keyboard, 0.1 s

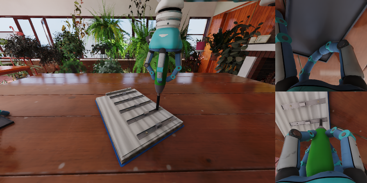R 74 81 278, -1 100 1, 93 1 -36, 26, tips 0 -20 122, 20 0 122, 0 19 122, -20 0 122. L -545 221 208, 0 100 0, 74 0 -67, 0, tips 0 5 110, 87 0 116, 0 -6 110, -89 0 115. Base. Head -24 25. Camera 225, 0 42 91, 100 0 0

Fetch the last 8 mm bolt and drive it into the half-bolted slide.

R> x15 L> a1 r7 s1 index -1 0 1 middle 0 1 0
